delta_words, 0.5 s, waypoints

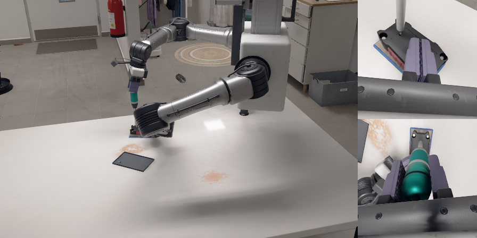R -217 711 1668, -26 96 -6, -20 0 98, 32. L -167 891 1645, -54 34 77, 82 0 57, 1. Base. Camera 948, -1 46 89, 100 2 0

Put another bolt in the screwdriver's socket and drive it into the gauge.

R right 2 near 3 tipaway 0 close 32 L right 1 down 3 near 1 tipaway 0 open 4 B500500500
